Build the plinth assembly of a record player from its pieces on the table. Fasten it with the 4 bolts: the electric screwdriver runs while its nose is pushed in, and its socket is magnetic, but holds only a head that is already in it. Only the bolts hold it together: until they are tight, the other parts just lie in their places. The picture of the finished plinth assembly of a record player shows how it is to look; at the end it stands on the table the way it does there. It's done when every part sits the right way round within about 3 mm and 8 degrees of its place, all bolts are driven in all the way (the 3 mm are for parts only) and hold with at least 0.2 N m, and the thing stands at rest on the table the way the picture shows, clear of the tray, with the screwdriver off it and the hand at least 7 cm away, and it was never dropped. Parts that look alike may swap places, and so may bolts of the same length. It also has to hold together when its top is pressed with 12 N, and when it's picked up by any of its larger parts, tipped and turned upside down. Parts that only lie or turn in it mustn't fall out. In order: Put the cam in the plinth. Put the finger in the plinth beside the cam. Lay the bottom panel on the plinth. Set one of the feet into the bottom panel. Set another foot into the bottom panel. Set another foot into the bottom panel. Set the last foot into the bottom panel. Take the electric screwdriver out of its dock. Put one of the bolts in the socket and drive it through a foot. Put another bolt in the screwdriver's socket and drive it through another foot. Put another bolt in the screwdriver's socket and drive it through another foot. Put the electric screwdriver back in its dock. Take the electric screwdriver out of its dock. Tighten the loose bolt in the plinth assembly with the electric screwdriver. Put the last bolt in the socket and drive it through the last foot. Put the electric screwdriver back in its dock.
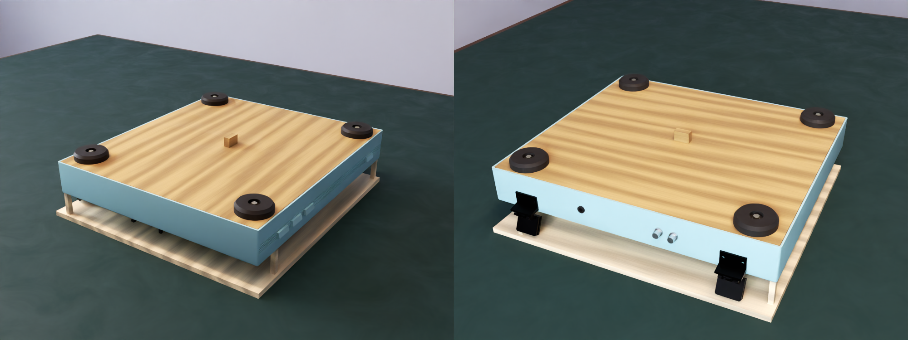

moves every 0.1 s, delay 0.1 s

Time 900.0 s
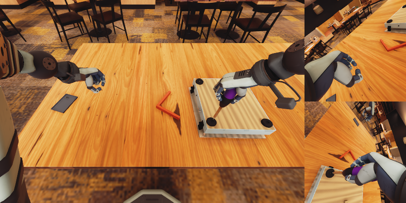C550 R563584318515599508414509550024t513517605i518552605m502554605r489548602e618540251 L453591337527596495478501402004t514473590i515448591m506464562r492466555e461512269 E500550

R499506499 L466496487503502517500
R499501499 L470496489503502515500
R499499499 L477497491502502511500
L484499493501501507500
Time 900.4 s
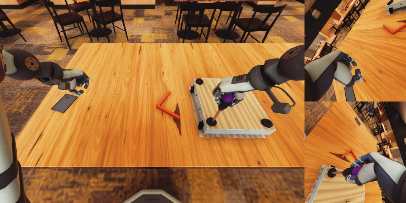C550 R563586317515599508414509549024t513517605i518552605m502555605r489548602e619541252 L439589333505600499475500403004t514473590i515448591m506464562r492466555e464511265 E500550

L492500496501500504500
hold
L499500499
hold
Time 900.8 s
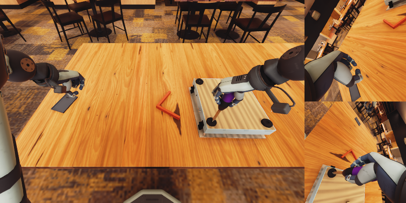C550 R563586317515599508414509549024t513517605i518552605m502555605r489548602e619541252 L436589332500600500474500403004t514473590i515448591m506464562r492466555e466511264 E500550

hold
hold
hold
hold
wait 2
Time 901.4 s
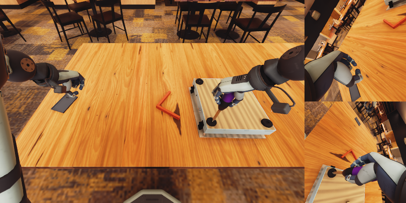C550 R563586317515599508414509549024t513517605i518552605m502555605r489548602e619541252 L436589332500600500475500403004t514473590i515448591m506464562r492466555e466511265 E500550

hold
hold
hold
hold
Rt499521495
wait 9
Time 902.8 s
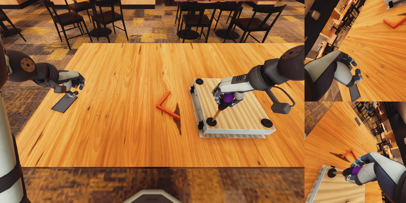C550 R563586317515599508414509549024t513517605i518552605m502555605r489548602e619541252 L436589332500600500475500403004t514473590i515448591m506464562r492466555e466511265 E500550

hold
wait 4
Rm502489495
hold
hold
